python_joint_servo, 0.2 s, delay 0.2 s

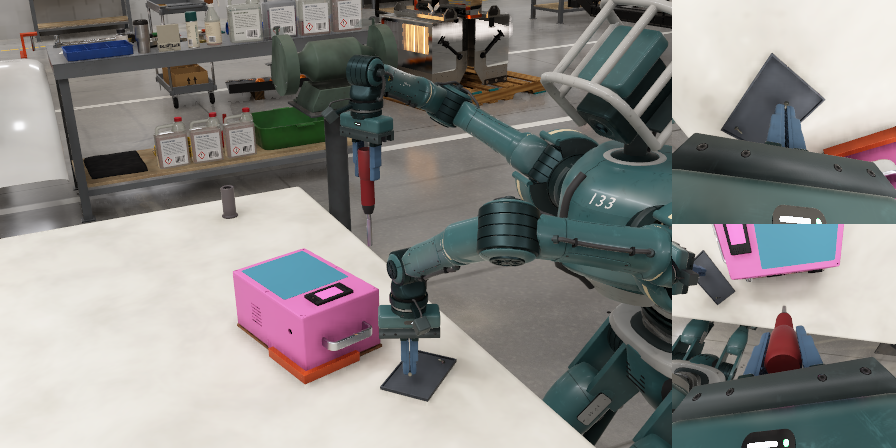R joints 125 62 -96 96 -70 111 7, 418 -341 327, 2 2 -100, 50 -87 -1, 34. L joints 107 -3 -124 86 -68 58 152, 422 -54 34, 0 0 -100, 96 -27 0, 2. Torso joints 303. Base. Camera 792 1140 833, -19 -91 -38, -97 22 -5
right.servo_j([2.188, 1.085, -1.675, 1.675, -1.229, 1.944, 0.123])
right.gripper.move(0.034)
left.servo_j([1.859, -0.059, -2.167, 1.503, -1.185, 1.013, 2.659])
left.gripper.move(0.002)
torso.move(0.303)
base.move(0.000, 0.000, 0.000)

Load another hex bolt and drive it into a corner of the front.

right.servo_j([2.180, 1.026, -1.660, 1.697, -1.199, 1.925, 0.208])
right.gripper.move(0.000)
left.servo_j([1.839, 0.013, -2.129, 1.547, -1.216, 0.962, 2.478])
left.gripper.move(0.000)
